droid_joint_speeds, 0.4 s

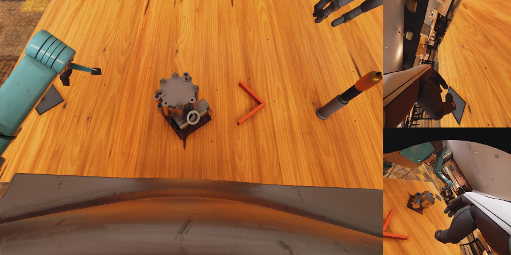R joints 64 34 -9 58 95 -113 -87, 535 -298 309, 15 40 -90, -22 90 37, 48, tips 15 16 124, 21 78 125, 4 79 125. L joints 26 42 -24 108 2 -96 37, 481 421 125, -14 41 -90, -91 -41 -4, 5, tips 17 -33 107, 18 -62 108, 6 -43 74. Torso joints 323. Base. Head 3 66. Camera 122 3 594, 40 2 -92, 4 -100 0

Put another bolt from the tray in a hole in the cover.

[0.00, 0.00, 0.00, 0.00, 0.00, 0.00, 0.00, 0.50, 0.000, 0.000, 0.000, 0.000, 0.000, 0.000, 0.000, 0.000, 0.000, -0.19, 0.13, 0.48, -0.41, 0.32, 0.40, 0.31, 0.95, 0.000, 0.000, 0.000, 0.000, 0.000, 0.000, 0.000, 0.000, 0.000, -0.001, 0.000, 0.000, 0.000, 0.00, 0.00]
